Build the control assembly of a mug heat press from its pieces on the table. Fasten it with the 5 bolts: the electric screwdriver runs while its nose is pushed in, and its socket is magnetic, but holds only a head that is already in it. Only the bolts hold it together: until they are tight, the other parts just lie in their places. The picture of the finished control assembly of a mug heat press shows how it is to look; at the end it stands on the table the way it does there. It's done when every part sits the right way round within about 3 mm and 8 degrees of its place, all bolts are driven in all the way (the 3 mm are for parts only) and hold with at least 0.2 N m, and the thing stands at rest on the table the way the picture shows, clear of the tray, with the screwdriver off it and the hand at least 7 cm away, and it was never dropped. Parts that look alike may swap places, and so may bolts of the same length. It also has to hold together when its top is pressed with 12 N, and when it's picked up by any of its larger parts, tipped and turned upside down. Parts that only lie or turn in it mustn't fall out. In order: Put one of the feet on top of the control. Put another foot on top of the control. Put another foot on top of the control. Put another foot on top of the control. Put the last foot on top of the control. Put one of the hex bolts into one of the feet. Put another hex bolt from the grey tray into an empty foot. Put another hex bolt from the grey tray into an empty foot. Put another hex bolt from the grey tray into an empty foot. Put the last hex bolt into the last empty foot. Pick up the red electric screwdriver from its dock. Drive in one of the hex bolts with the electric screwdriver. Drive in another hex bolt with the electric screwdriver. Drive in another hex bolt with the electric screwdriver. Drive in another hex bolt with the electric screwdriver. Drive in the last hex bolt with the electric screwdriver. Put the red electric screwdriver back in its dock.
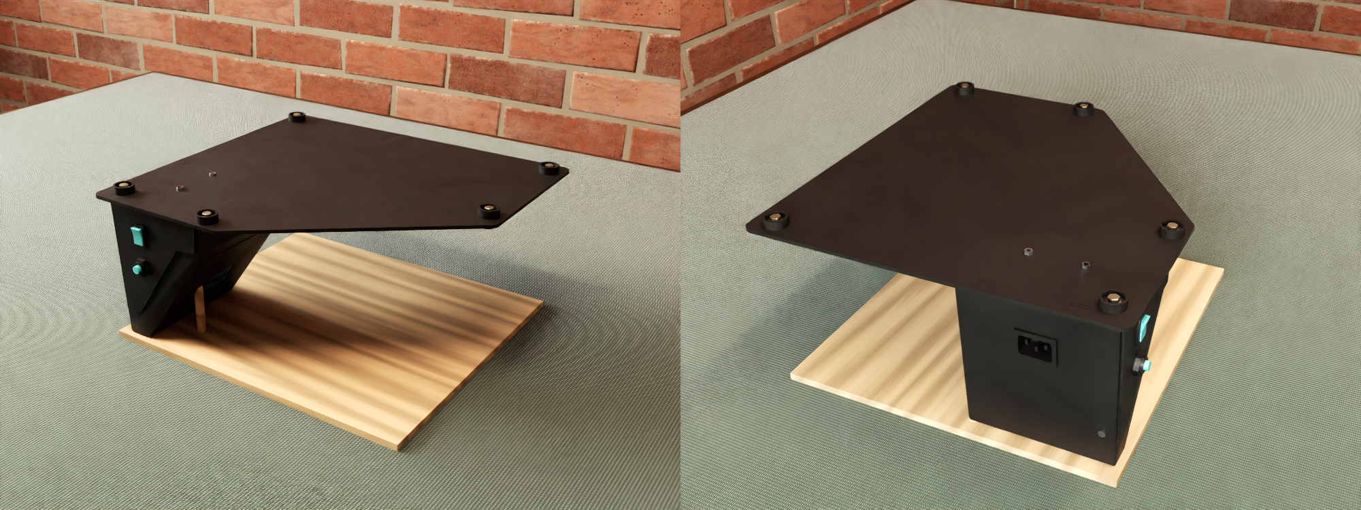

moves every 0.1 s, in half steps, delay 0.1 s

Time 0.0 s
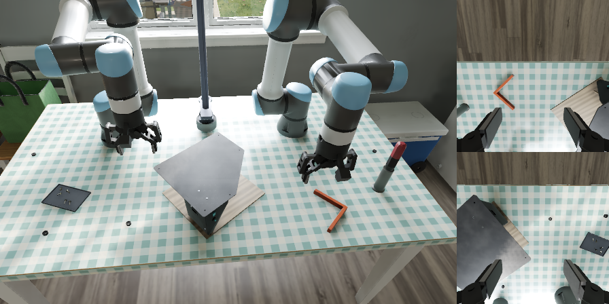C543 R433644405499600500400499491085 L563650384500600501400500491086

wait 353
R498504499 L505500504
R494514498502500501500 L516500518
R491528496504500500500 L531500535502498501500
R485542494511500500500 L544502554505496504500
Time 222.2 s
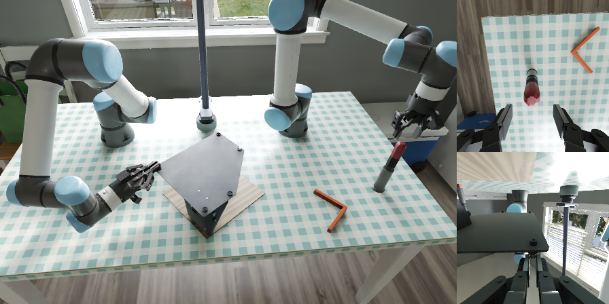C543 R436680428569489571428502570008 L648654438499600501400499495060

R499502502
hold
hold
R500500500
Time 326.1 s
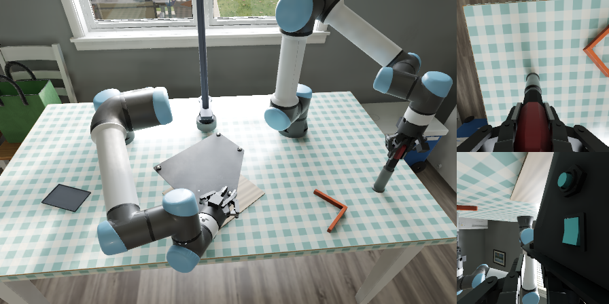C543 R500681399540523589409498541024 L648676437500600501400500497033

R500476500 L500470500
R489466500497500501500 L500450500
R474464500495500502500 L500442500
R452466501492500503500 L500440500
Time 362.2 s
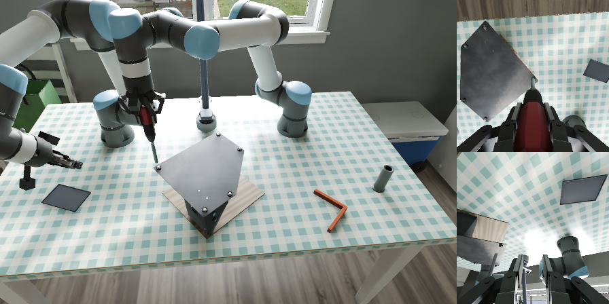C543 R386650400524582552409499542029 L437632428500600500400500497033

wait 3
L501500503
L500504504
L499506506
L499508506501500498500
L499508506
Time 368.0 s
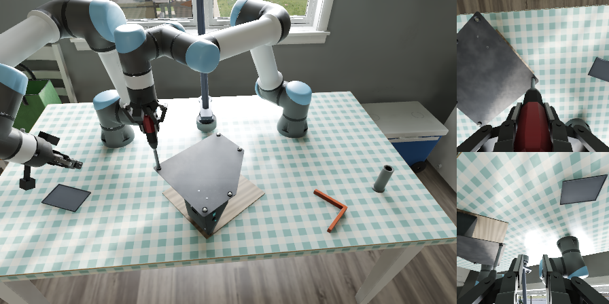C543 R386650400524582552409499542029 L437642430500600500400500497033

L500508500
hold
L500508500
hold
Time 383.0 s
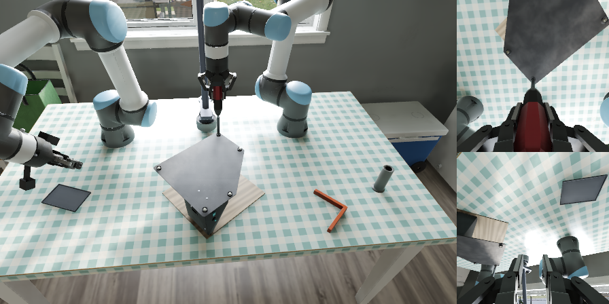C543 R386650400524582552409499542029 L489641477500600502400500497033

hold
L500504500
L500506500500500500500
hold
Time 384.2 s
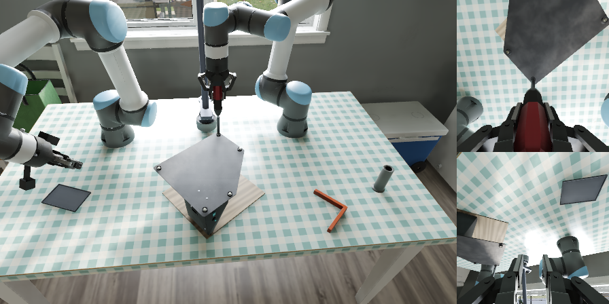C543 R386650400524582552409499542029 L489641478500600501400500497033

L500506500
hold
hold
hold
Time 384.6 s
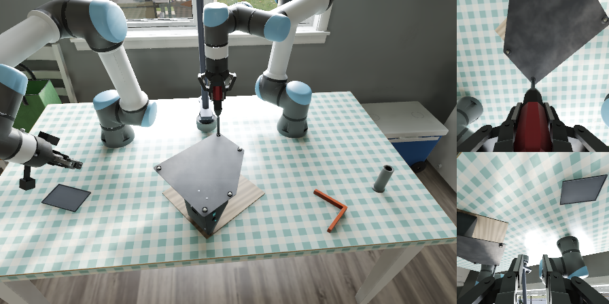C543 R386650400524582552409499542029 L489641478500600501400500497033

hold
hold
hold
L502506501
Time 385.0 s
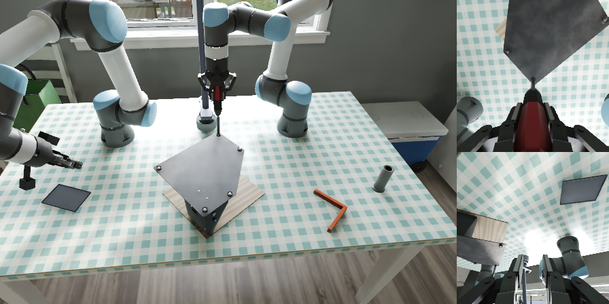C543 R386650400524582552409499542029 L489641478500600501400500497033

hold
L500504500
hold
L500506500
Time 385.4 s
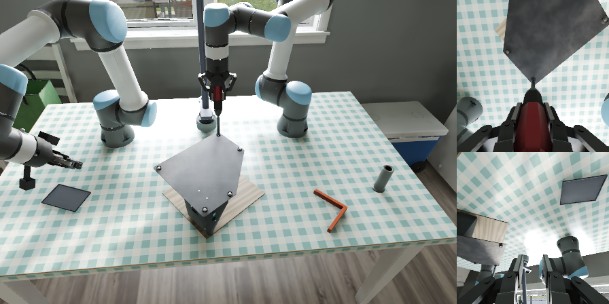C543 R386650400524582552409500542029 L489642478500600500400500497033

hold
hold
hold
hold
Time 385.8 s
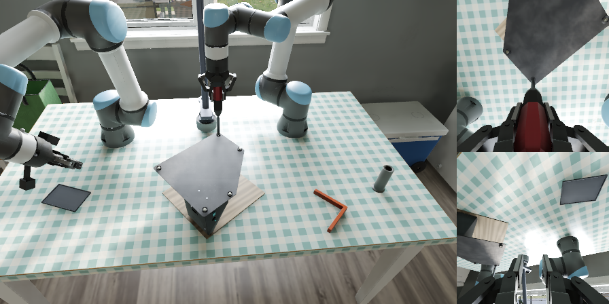C543 R386650400524582552409499542029 L489642478500600501400500497033

hold
L500506500
hold
hold
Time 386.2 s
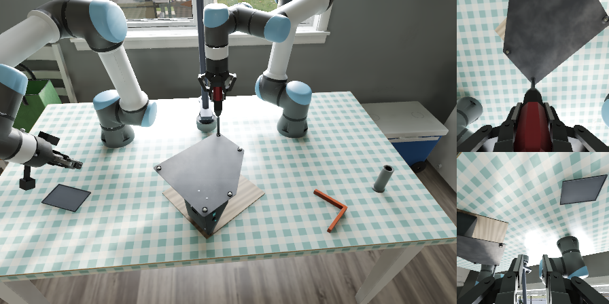C543 R386650400524582552409499542029 L489642478500600501400500497033

hold
hold
L500506500
hold
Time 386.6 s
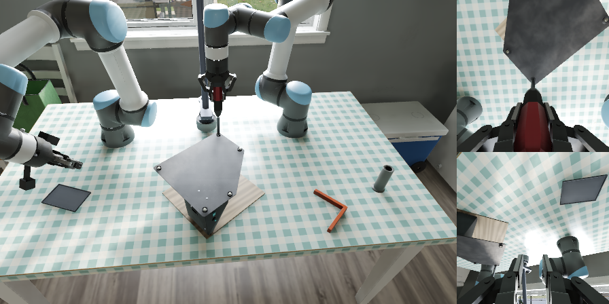C543 R386650400524582552409499542029 L489642478500600501400500496033

hold
hold
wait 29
L500496500
L500480500
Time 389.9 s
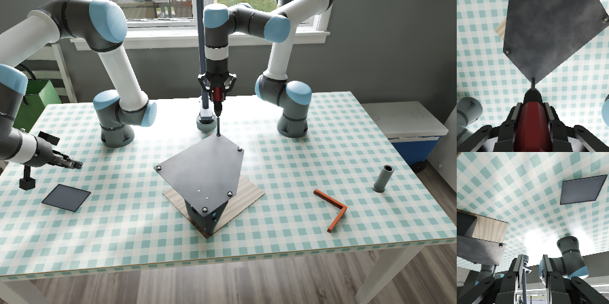C543 R386650400524582552409499542029 L489642478500600501400500497033

L508468491
L526460470
L545466447
L561476430
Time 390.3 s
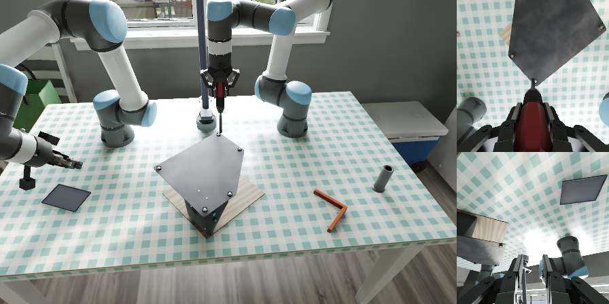C543 R386650400524582552409500542029 L493636473500600500400500497033

L564484428
L555486434
L543490447499500497500
L531492463
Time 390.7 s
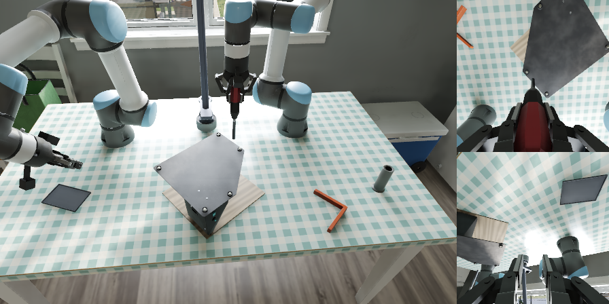C543 R386650400524582552409500542029 L506632459500600501400500497033

L519494476
L511496485
L506498492
hold
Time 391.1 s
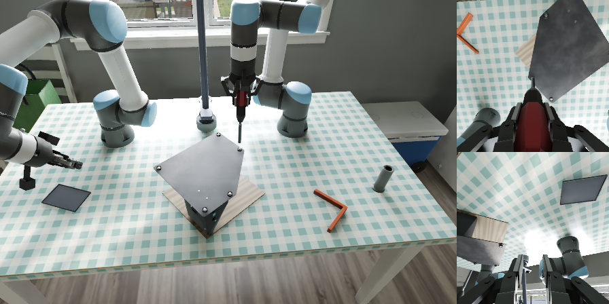C543 R386650400524582552409499542029 L510632454500600501400500497033

hold
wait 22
L504500500501500503500
L509504500500500504500
L511506500502500505500
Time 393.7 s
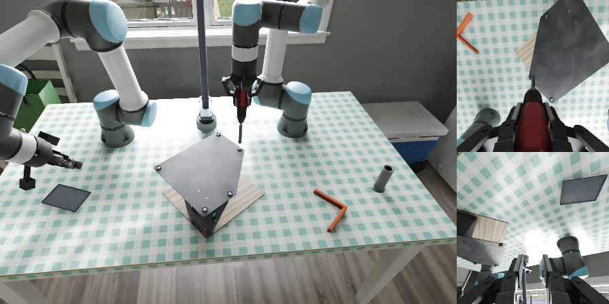C543 R386650400524582552409499542029 L510632454499600501400499497033

L510506502501500507500
L511506500501500507500
L511506500501500507500
L511506500502500505500
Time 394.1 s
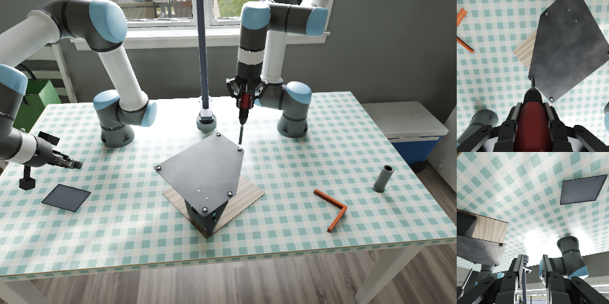C543 R386650400524582552409500542029 L513634454494600502400494497033

L511506500502500505500
L511508500501500507500
L511508500501500507500
L508506501
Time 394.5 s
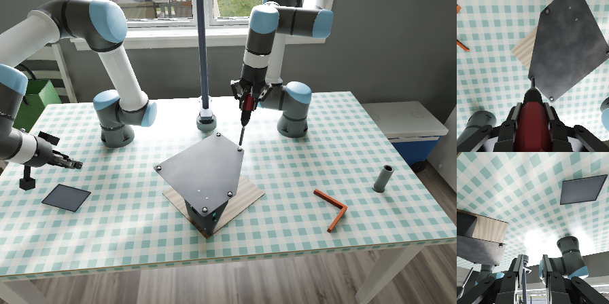C543 R386650400524582552409500542029 L515636454489599503401489497033

L503506499
L500504500500500500500
L500500500
hold
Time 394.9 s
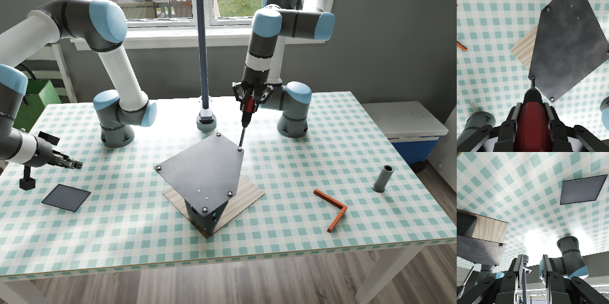C543 R386650400524582552409499542029 L516638454488599504401488497033

hold
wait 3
L500498500502500501500
L499500497
hold
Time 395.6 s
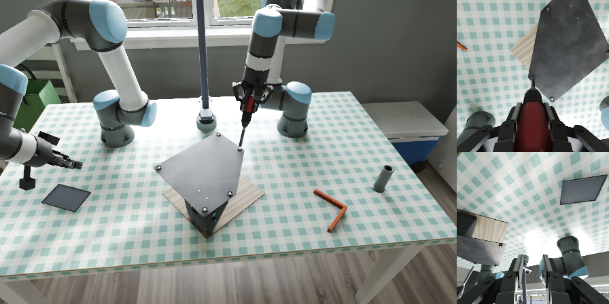C543 R386650400524582552409499542029 L516638454488599504401488497033

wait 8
L500500500
L500502500
L500504500
L500506500
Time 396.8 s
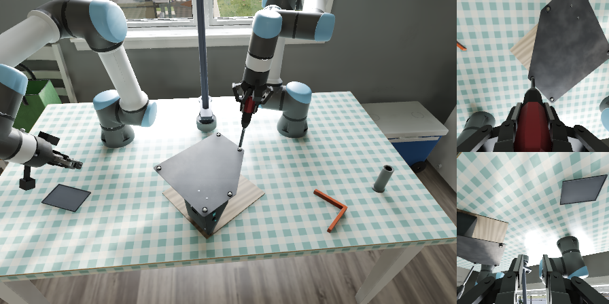C543 R386650400524582552409499542029 L516638453488599505401488497033

L500508500
L500508500
L500506500
L500506500
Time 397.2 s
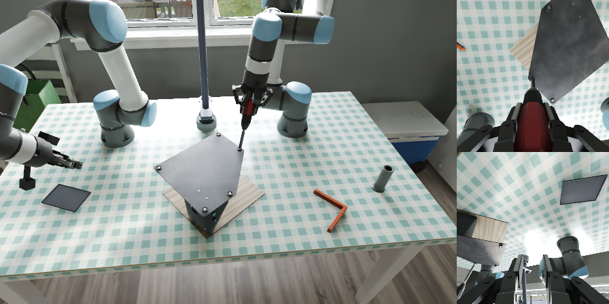C543 R386650400524582552409499542029 L516640453488599504401488497033

L500506500
L500508500
hold
hold
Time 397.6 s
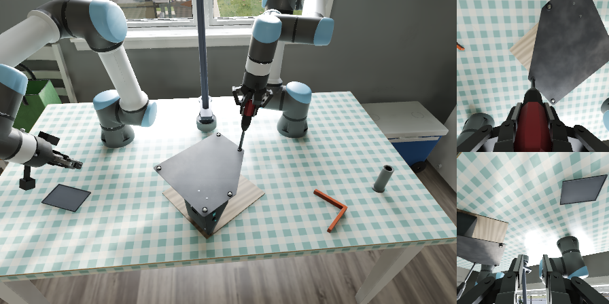C543 R386650400524582552409500542029 L516641453488599505401488497033

hold
L502506501
hold
L502508501
